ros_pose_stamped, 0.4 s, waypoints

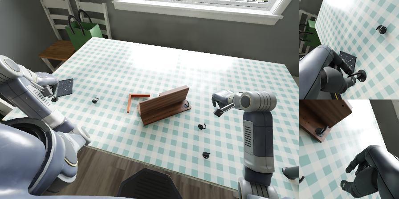R 519 -218 103, 11 -23 -97, 85 53 -3, 8, tips 15 30 125, 16 63 125, 6 44 74, -10 40 66, -21 40 59. L 330 544 189, -15 40 -91, -99 1 17, 0, tips 15 -40 124, 16 -55 126, 7 -43 71, -10 -41 63, -21 -39 57. Base. Head 15 53. Camera 104 20 623, 58 16 -80, 26 -97 0
right_pose: {position: {x: 0.5188, y: -0.2182, z: 0.1031}, orientation: {x: 0.479, y: 0.868, z: -0.077, w: 0.104}}
right_gripper: {position: 0.0080}
right_thumb: {thumb_x: 0.0149, thumb_y: 0.0305, thumb_z: 0.1247}
right_index: {index_x: 0.0156, index_y: 0.0633, index_z: 0.1255}
right_middle: {middle_x: 0.0064, middle_y: 0.0437, middle_z: 0.0742}
right_ring: {ring_x: -0.0097, ring_y: 0.0404, ring_z: 0.0658}
right_little: {little_x: -0.0212, little_y: 0.0395, little_z: 0.0593}
left_pose: {position: {x: 0.3299, y: 0.5436, z: 0.1889}, orientation: {x: -0.674, y: 0.707, z: 0.200, w: 0.084}}
left_gripper: {position: 0.0000}
left_thumb: {thumb_x: 0.0150, thumb_y: -0.0401, thumb_z: 0.1243}
left_index: {index_x: 0.0162, index_y: -0.0546, index_z: 0.1258}
left_middle: {middle_x: 0.0066, middle_y: -0.0434, middle_z: 0.0715}
left_ring: {ring_x: -0.0097, ring_y: -0.0406, ring_z: 0.0635}
left_little: {little_x: -0.0213, little_y: -0.0394, little_z: 0.0574}
base: {forward: 0.0000, left: 0.0000, turn_left: 0.000}
head: {pan: 0.263, tilt: 0.926}

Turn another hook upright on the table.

right_pose: {position: {x: 0.5041, y: -0.2686, z: 0.1019}, orientation: {x: 0.694, y: 0.713, z: -0.069, w: 0.074}}
right_thumb: {thumb_x: 0.0151, thumb_y: 0.0304, thumb_z: 0.1246}
right_index: {index_x: 0.0155, index_y: 0.0637, index_z: 0.1255}
right_middle: {middle_x: 0.0063, middle_y: 0.0436, middle_z: 0.0734}
right_little: {little_x: -0.0210, little_y: 0.0395, little_z: 0.0594}
left_pose: {position: {x: 0.3300, y: 0.5434, z: 0.1890}, orientation: {x: -0.674, y: 0.707, z: 0.200, w: 0.085}}
left_thumb: {thumb_x: 0.0155, thumb_y: -0.0423, thumb_z: 0.1238}
left_index: {index_x: 0.0168, index_y: -0.0529, index_z: 0.1256}
left_middle: {middle_x: 0.0066, middle_y: -0.0434, middle_z: 0.0714}
left_ring: {ring_x: -0.0097, ring_y: -0.0407, ring_z: 0.0633}
left_little: {little_x: -0.0211, little_y: -0.0394, little_z: 0.0573}
base: {forward: -0.0001, left: -0.0002, turn_left: 0.000}
